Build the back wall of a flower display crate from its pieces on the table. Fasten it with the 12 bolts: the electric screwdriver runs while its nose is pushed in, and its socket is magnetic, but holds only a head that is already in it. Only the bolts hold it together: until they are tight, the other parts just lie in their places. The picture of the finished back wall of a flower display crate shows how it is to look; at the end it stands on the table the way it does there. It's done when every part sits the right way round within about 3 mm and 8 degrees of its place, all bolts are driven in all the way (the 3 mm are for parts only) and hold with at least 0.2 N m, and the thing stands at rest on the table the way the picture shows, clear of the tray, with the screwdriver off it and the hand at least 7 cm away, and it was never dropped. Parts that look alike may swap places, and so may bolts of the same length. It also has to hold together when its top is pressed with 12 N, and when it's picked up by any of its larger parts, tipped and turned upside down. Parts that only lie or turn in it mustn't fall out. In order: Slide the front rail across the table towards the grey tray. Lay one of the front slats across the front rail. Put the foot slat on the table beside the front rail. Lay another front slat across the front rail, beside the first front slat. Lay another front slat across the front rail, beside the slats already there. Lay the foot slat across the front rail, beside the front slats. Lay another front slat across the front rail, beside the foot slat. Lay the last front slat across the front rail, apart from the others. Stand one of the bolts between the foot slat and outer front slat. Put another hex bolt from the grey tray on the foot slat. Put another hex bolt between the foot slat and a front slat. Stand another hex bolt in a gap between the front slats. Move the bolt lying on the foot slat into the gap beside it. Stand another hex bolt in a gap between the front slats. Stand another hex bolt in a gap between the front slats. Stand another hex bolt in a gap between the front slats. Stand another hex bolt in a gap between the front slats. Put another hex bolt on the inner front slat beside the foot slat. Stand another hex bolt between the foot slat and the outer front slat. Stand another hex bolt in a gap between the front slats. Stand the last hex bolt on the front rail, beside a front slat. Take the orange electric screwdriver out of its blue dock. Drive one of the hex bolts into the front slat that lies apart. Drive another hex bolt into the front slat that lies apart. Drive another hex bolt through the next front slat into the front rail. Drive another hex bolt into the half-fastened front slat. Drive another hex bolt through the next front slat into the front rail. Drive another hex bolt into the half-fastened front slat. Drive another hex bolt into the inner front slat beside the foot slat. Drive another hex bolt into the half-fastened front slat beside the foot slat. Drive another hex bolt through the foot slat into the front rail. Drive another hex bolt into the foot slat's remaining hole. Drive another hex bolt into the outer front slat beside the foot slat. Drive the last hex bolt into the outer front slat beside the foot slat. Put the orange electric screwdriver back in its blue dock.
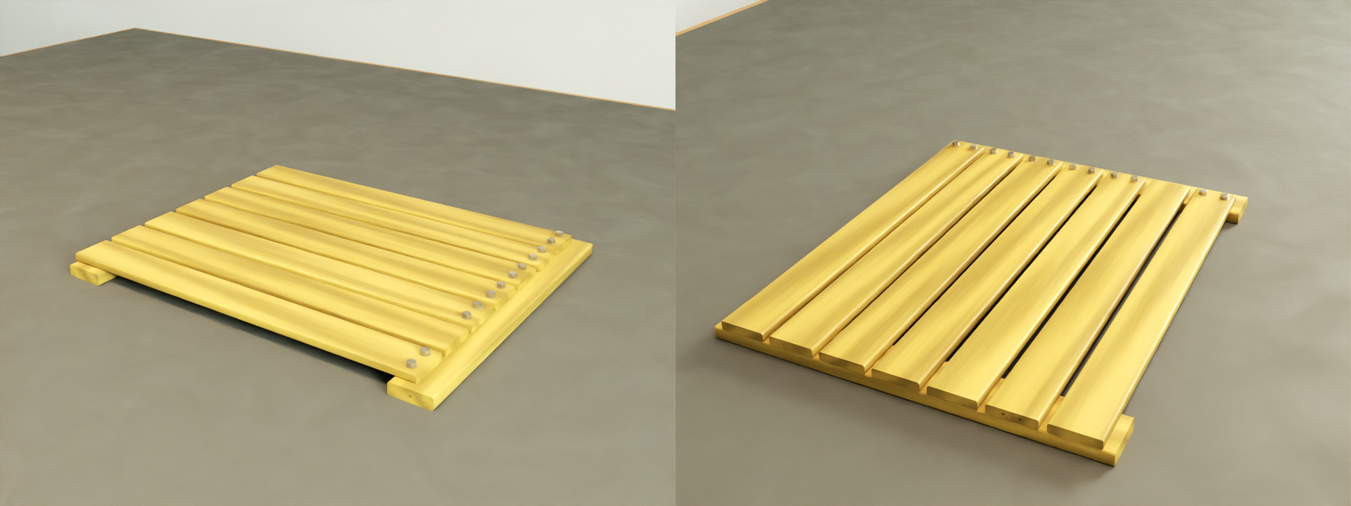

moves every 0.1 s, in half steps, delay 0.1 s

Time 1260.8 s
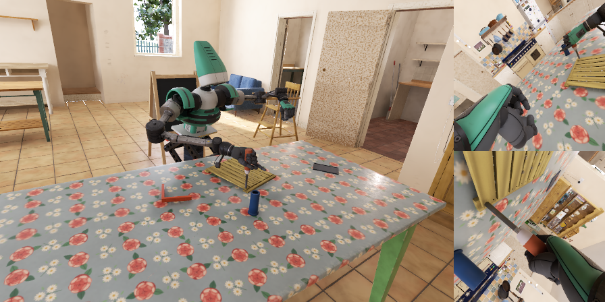C522 R537620509547509412586518548000t533578595i529610621m506534571r491530568l479528566e412602560 L594598632506596474479526594003t518466607i518440608m506457574r490460566l479461559e567584744

hold
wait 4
Rm499510483
hold
Rt499504496
hold
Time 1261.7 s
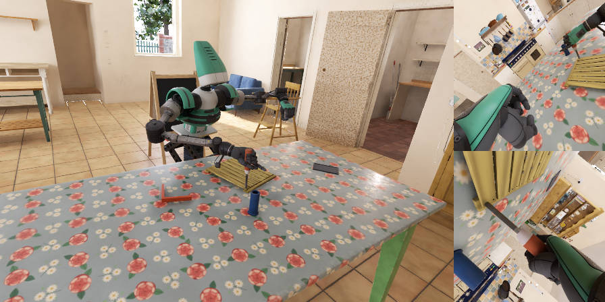C522 R536620509547510412586518548000t533578595i529610621m505534571r491530568l479528566e412602560 L594598632506596474479526594003t518466607i518440608m506457574r490460566l479461559e567584744

Rt500504496
Rr498512480
hold
Rm500510483
hold
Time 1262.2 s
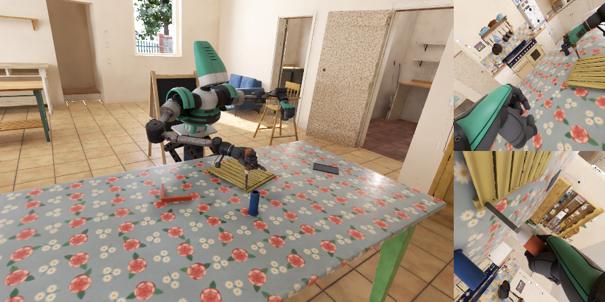C522 R536620509547510412586518548000t533578594i529610621m505534571r491530568l479528566e412602560 L594598632506596474479526594003t518466607i518440608m506457574r490460566l479461559e567584744

Rl498512480
Rr499512480
hold
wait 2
Rl499513481
hold
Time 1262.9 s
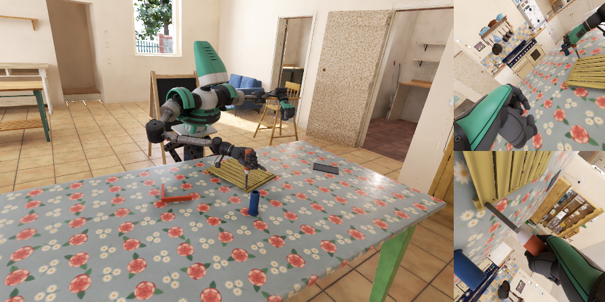C522 R537620509547510412586518548000t533578594i529610621m505534571r491530568l478528566e412602560 L594598632506596474479526594003t518466607i518440608m506457574r490460566l479461559e567584744

hold
hold
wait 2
R500508502
R500506502
R503502504498500500500t499503497
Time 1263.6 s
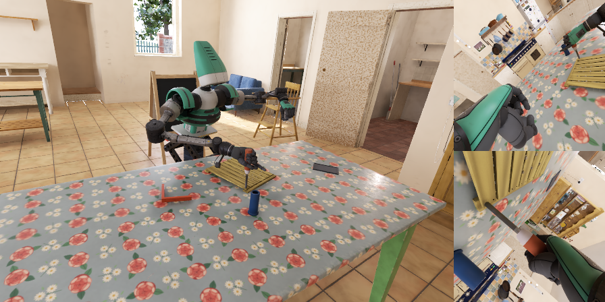C522 R536620509547510412586518548000t533578594i529610621m505534571r491530568l479528566e412602560 L594598632506596474479526594003t518466607i518440608m506457574r490460566l479461559e567584744

R504496509494500501500
R506494521487500505500r499512481
R511494532477500507500
R515494540471500510500l499513481
R515496544468500511500
